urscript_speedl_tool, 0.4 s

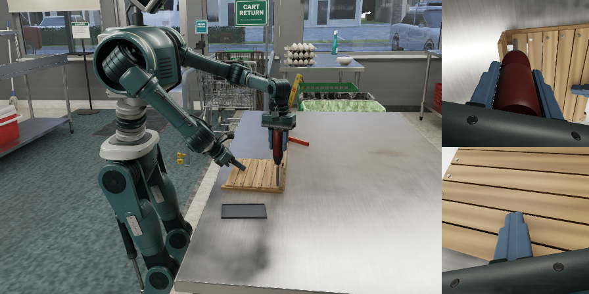R 73 597 1526, 75 64 18, 22 1 -98, 0. L 192 457 1362, 1 100 2, -88 0 48, 37. Base. Camera 631, -1 32 95, 100 2 0

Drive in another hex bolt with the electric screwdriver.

speedl(in_tool([0.000, 0.000, 0.000, 0.00, 0.00, 0.00]), a=5) # right
rq_move(255) # right
speedl(in_tool([0.002, 0.000, 0.002, 0.00, 0.00, 0.00]), a=5) # left
rq_move(255) # left
set_base([0.000, 0.000, 0.000])
